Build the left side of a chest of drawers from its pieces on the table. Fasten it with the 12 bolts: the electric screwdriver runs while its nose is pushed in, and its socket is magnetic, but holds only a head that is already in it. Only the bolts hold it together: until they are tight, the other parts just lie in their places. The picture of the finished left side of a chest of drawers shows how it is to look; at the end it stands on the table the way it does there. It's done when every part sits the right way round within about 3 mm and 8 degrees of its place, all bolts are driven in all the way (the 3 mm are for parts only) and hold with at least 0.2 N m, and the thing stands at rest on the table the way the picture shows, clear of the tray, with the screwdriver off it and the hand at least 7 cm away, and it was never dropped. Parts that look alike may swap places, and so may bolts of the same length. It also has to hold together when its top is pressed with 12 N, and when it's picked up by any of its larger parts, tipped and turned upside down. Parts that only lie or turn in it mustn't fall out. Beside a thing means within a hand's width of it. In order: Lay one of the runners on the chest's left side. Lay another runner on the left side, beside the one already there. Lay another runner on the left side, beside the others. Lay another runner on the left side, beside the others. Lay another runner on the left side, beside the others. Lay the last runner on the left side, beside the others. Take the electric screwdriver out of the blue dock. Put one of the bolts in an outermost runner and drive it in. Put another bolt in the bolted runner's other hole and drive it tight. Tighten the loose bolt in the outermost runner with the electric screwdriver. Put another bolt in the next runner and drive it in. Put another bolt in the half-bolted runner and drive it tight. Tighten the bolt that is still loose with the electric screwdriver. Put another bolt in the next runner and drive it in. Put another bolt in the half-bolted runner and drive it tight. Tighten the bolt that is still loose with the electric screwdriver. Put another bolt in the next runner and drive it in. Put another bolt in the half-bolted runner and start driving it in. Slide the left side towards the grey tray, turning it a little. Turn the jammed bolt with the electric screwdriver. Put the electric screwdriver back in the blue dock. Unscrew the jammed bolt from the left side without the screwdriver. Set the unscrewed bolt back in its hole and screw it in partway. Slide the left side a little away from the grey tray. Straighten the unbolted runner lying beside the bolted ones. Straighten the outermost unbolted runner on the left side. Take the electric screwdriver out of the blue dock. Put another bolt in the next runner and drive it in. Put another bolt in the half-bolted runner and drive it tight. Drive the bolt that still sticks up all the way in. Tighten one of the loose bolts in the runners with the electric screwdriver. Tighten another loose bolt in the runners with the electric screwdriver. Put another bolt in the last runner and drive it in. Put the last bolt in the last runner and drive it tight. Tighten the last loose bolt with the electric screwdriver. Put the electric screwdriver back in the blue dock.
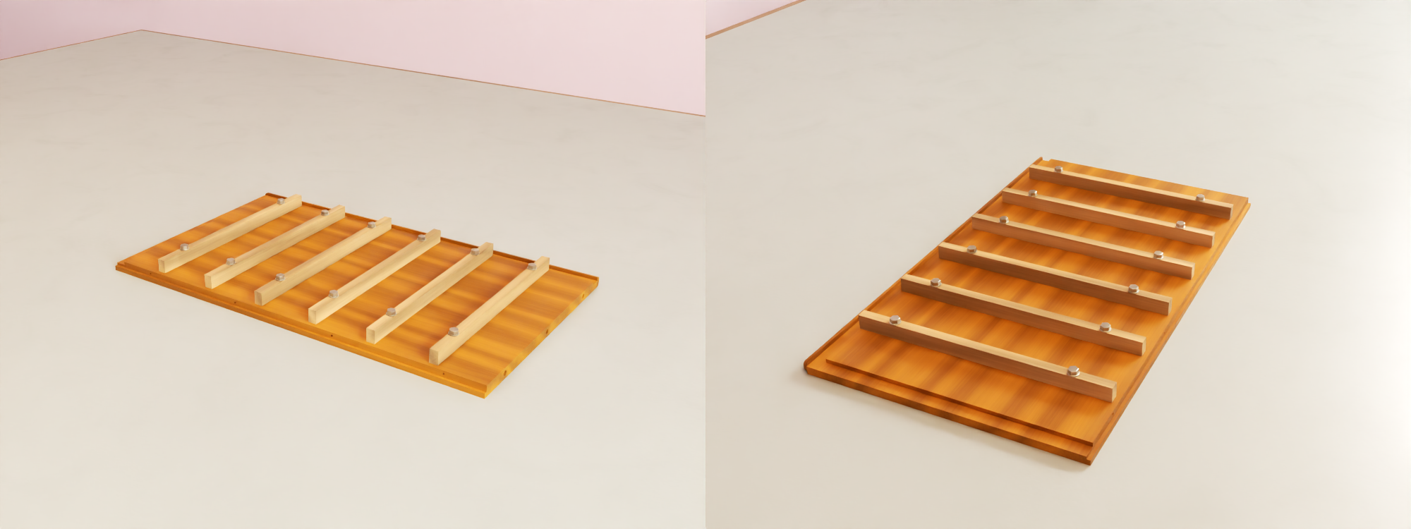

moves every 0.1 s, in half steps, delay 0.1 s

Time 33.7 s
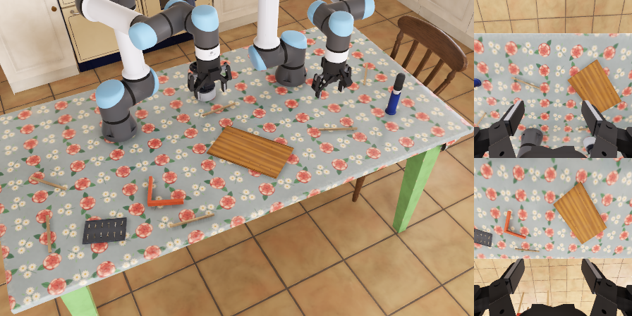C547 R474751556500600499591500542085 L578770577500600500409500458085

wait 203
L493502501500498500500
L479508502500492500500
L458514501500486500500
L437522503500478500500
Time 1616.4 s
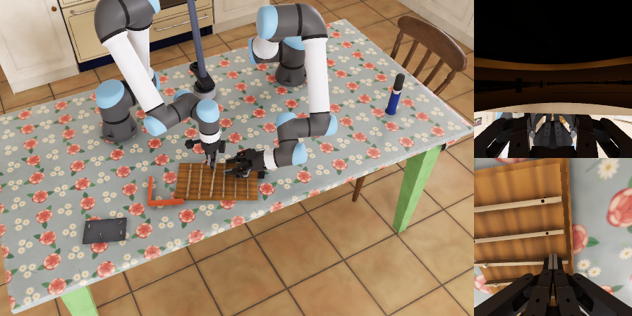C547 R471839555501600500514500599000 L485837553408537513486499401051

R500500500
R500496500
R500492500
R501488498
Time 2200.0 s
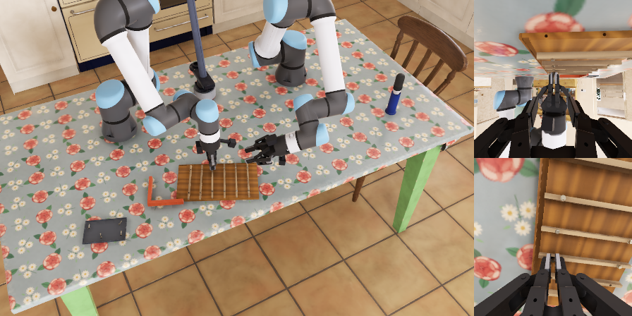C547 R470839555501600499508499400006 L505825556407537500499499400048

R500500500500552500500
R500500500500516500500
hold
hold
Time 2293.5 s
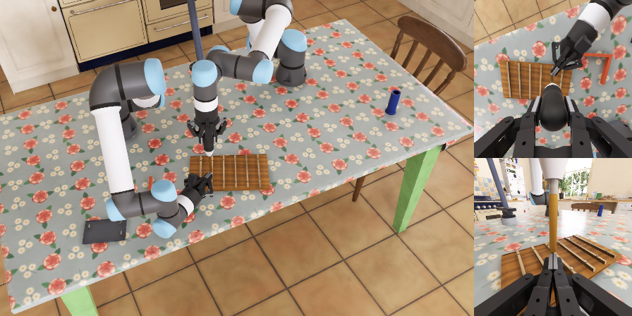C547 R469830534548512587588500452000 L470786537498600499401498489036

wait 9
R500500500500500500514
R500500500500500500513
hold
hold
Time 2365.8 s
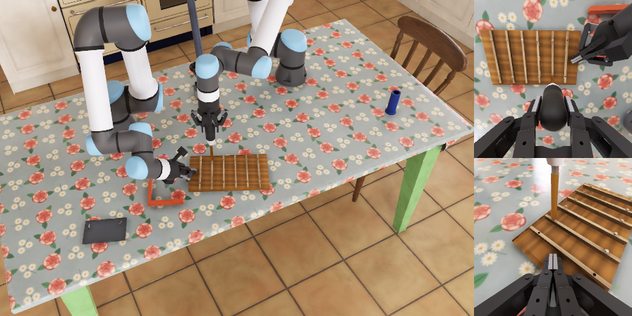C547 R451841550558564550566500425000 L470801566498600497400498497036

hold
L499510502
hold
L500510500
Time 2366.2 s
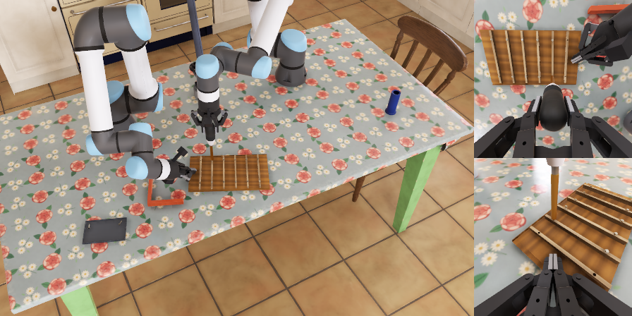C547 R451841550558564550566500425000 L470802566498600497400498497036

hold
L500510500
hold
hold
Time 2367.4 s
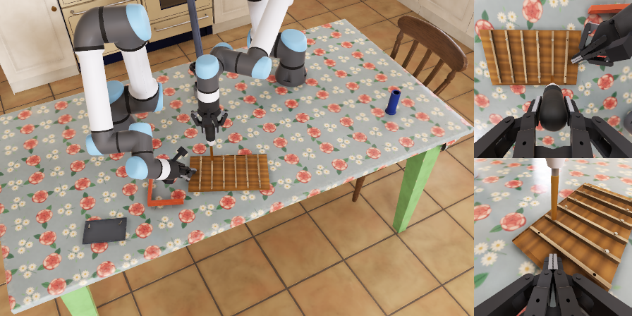C547 R451841550558564550566500425000 L470802566498600497400498497036

hold
L500510500
hold
hold
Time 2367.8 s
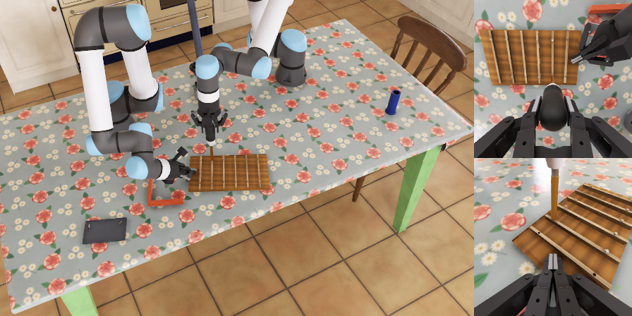C547 R451841550558564550566500425000 L470802566498600497400498497036

L500510500
hold
hold
L499510502
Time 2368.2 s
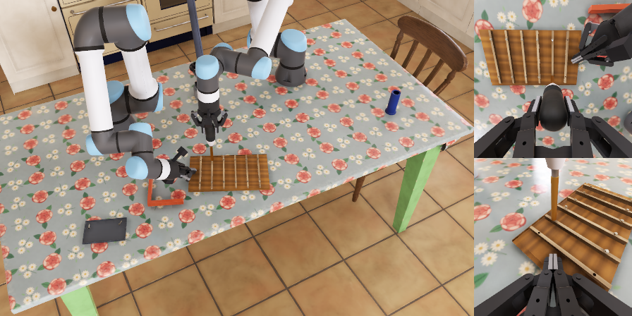C547 R451841550558564550566500425000 L470802566498600497400498497036

hold
L500510500
L500510500
hold
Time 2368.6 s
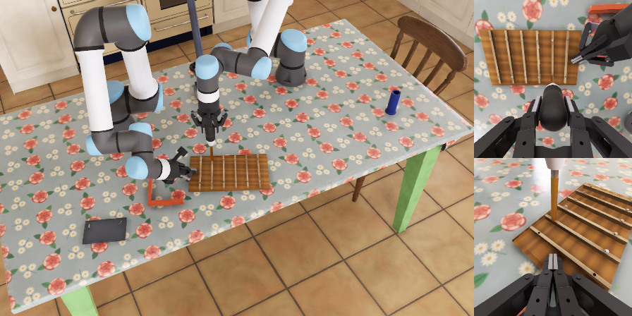C547 R451841550558564550566500425000 L470802566498600497400498497036

hold
L500510500
hold
hold
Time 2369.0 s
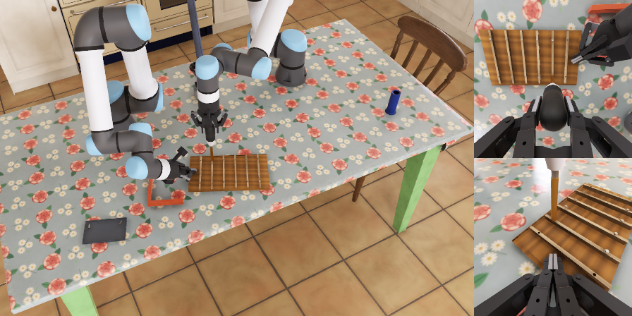C547 R451841550558564550566500425000 L470802566498600497400498497036

L501512503499502502500
hold
L500510500
hold
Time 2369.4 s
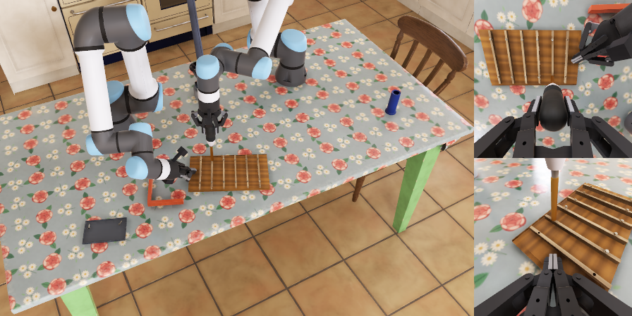C547 R451841550558564550566500425000 L470802566498600497400498498036

hold
hold
hold
hold
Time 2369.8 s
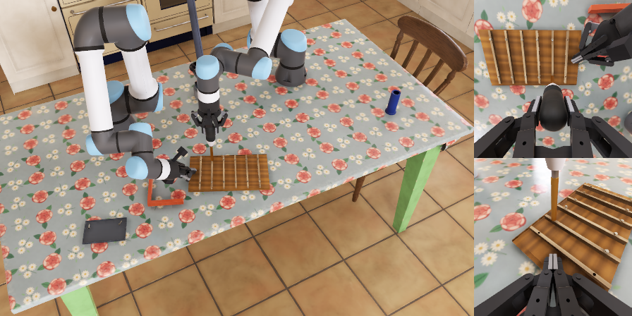C547 R451841550558564550566500425000 L470802566498600497400498498036

L500512500
hold
hold
L499510502
hold
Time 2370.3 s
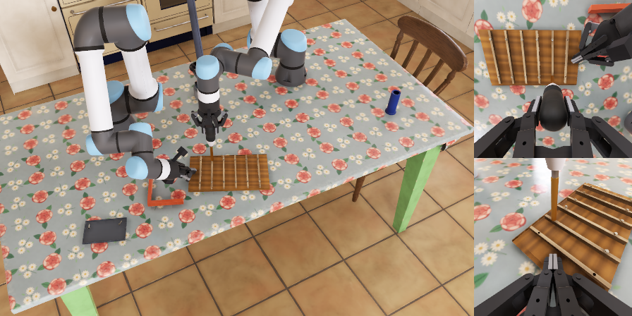C547 R451841550558564550566500425000 L470802566498600497400498498036

hold
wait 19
L500508500
L500502500
L500490500
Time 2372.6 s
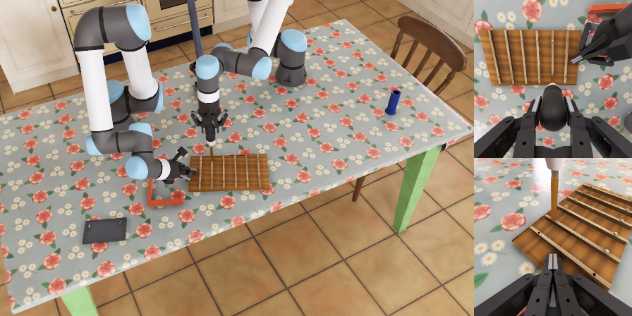C547 R451841550558564550566500425000 L470802566498600497400498498036

L500476500
L508464501
L530460500
L552472501
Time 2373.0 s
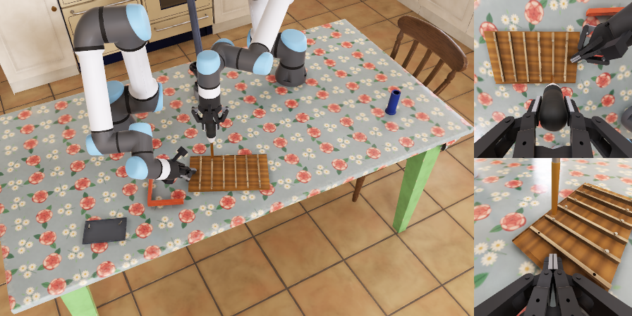C547 R451841550558564550566500425000 L472797566497600497400497498036

R502508501 L552494501
L539510500
L522518501
L506514501
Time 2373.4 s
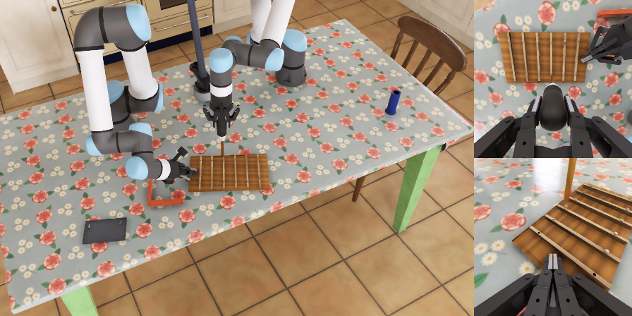C547 R451841550558564551566500425000 L482797566497600497400497498036

hold
hold
hold
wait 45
L498502499
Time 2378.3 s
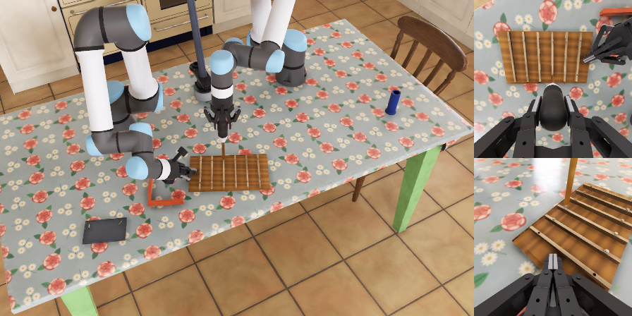C547 R451841550558564551566500425000 L482798567497600497400497498036

L499504497
L500508500
L500510500
L500512500
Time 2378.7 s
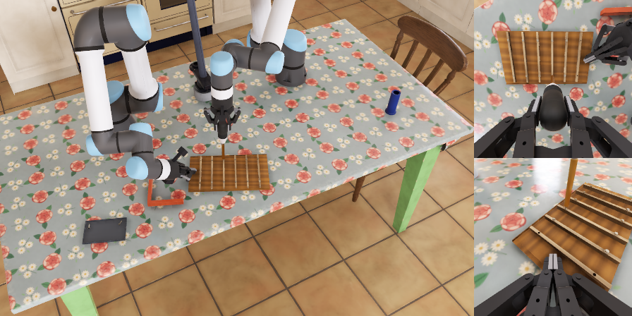C547 R451841550558564551566500425000 L482799566497600497400497498036

L500514500
hold
hold
hold
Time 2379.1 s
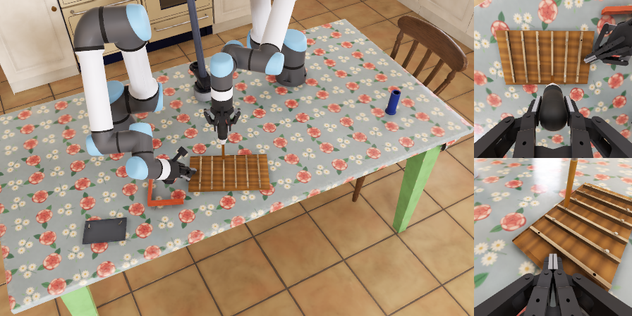C547 R451841550558564551566500425000 L482800566498600497400498498036

L500510500
hold
L500510500
hold
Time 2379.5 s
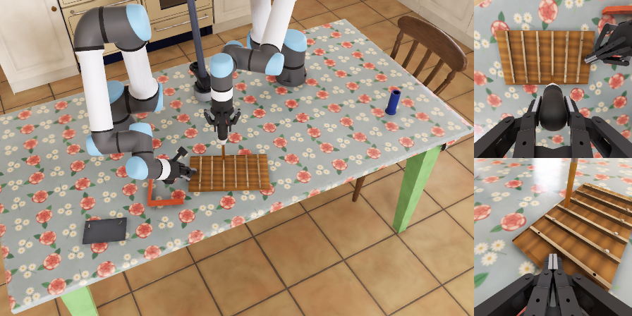C547 R451841550558564551566500425000 L482801566498600497400498498036

L499510502
hold
L500510500
L500510500
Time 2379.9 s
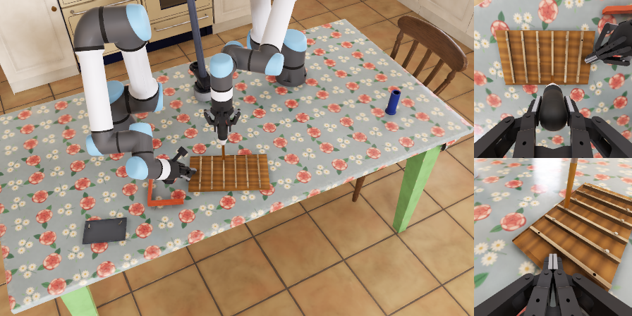C547 R451841550558564551566500425000 L482801566498600497400498498036

L500510500
L500510500
hold
L500510500
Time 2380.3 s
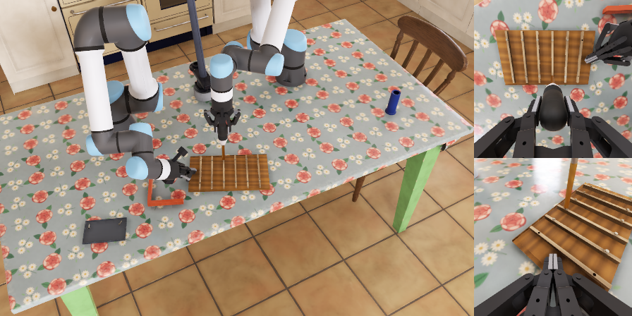C547 R451841550558564551566500425000 L482801566498600497400498498036

hold
L499512502
hold
hold
